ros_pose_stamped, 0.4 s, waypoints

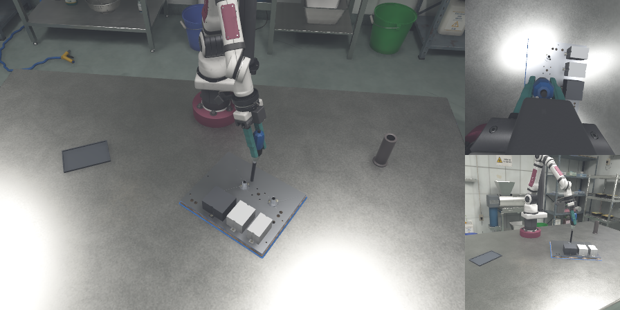R 325 165 176, 20 26 -94, 87 -50 4, 30. Camera 1034 167 965, -65 -7 -76, -10 99 0
pose: {position: {x: 0.3252, y: 0.1645, z: 0.1763}, orientation: {x: -0.852, y: -0.497, z: -0.153, w: 0.064}}
gripper: {position: 0.0303}

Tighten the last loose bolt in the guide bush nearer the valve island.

pose: {position: {x: 0.3270, y: 0.1612, z: 0.1775}, orientation: {x: -0.852, y: -0.497, z: -0.153, w: 0.064}}
gripper: {position: 0.0005}
